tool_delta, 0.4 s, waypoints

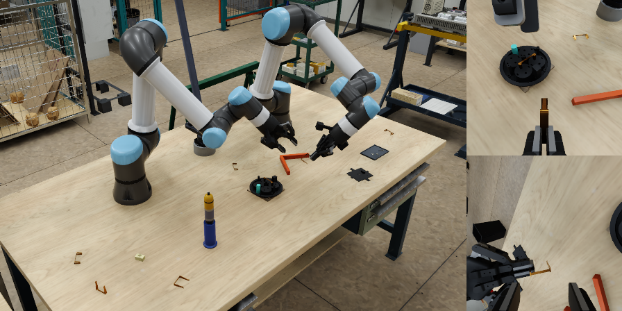R 206 869 1508, 67 74 5, -74 65 17, 49. L 324 928 1529, -65 76 2, 1 -1 100, 4. Camera 1067, 0 52 85, 100 0 0

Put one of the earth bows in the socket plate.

R470498550506508484500 L504507501500510502496
